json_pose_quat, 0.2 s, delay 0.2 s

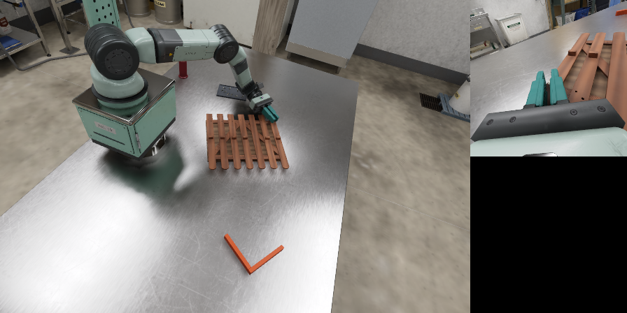R 449 356 36, 84 -51 -20, -52 -86 0, 12. Camera 527 -560 773, -16 64 -75, 92 37 12
{"arm": {"position": [0.449, 0.356, 0.036], "rotation": [0.168, 0.745, -0.209, 0.610], "gripper": 0.012}}

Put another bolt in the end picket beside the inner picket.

{"arm": {"position": [0.438, 0.350, 0.058], "rotation": [0.163, 0.760, -0.213, 0.591]}}
